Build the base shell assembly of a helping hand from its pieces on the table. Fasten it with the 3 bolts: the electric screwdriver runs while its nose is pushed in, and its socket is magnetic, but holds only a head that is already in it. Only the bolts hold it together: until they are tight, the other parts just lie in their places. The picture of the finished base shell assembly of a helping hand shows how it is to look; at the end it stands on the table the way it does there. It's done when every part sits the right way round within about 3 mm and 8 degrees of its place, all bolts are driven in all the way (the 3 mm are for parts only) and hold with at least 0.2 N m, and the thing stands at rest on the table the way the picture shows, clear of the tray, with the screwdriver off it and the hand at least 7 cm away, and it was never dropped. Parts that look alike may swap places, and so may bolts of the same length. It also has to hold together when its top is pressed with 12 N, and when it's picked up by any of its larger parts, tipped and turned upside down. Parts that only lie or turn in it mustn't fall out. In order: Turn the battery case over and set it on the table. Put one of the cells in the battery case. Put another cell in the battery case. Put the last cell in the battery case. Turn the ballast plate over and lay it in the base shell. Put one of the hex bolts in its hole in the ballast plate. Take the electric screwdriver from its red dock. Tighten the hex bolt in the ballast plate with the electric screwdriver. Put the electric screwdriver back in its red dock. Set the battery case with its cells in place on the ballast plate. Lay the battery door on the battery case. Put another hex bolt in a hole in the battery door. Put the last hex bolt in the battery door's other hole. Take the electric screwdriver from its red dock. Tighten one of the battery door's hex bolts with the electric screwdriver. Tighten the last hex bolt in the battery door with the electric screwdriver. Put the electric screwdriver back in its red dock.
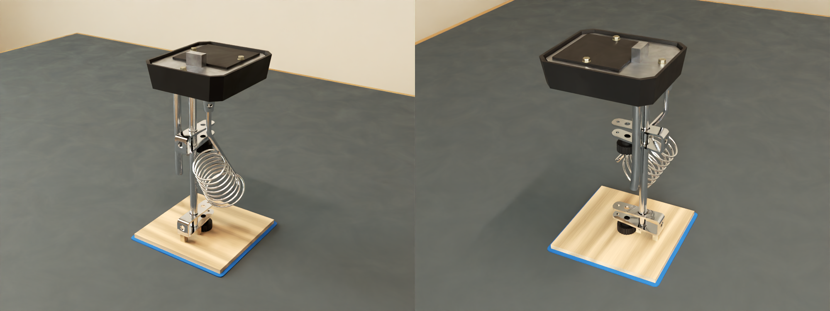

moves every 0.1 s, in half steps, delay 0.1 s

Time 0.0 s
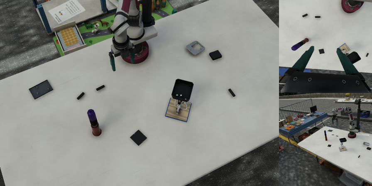C561 R479792446500600500589500545080

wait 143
R518502509499500494500
R543504520500498487497
R567514531505498481500
R585528540511500473494
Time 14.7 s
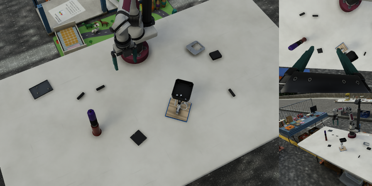C561 R485793449506600500589495546077

R593540543517504465500
R593546546522510461500
R590548546528516461500
R587548544532520459496
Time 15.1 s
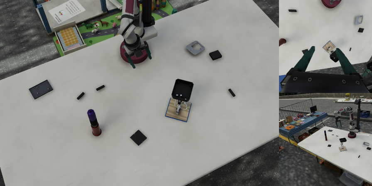C561 R505802459530595512586467538074

R586548546538526456500
R585548550544532458500
R582548550550536460500
R580548546554538463496
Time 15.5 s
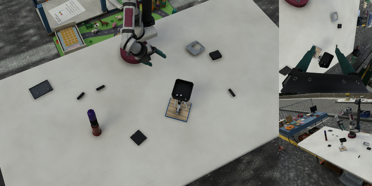C561 R521812468557578526578439512070

R579546545560540468500
R578544547563540473500
R576544545563540480500
R573544543565538487496
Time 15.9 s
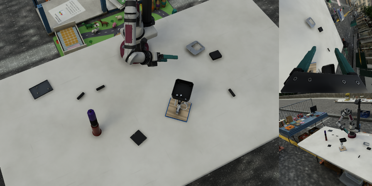C561 R541823480583545533556430455066

R571550542565534494500
R571556542562530502497
R568558547554524508500
R568558552547518514500
